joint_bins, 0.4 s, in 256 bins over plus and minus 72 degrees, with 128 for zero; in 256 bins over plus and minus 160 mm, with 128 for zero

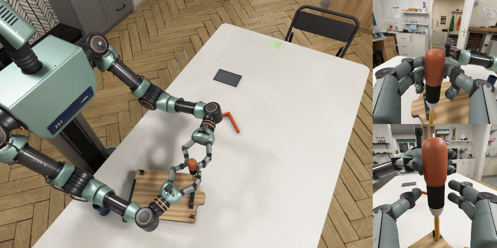R joints 31 -8 66 84 -75 6, 623 57 219, 19 98 5, 98 -19 0, 44, tips 0 -31 145, 12 30 147, -12 29 147. L joints 34 8 71 94 -84 16, 624 68 266, 15 -99 -2, -99 -15 0, 27, tips 0 22 144, 12 -23 146, -12 -23 146. Torso joints 671. Base. Camera 833 -250 1088, -32 46 -83, 86 51 -5

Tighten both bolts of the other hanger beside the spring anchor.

128 128 128 128 128 128 87 128 128 128 128 128 128 128 128 128 128 128 128 128 128 128 25 128 128 128 128 128 128 128 128 128 128 128 128 128
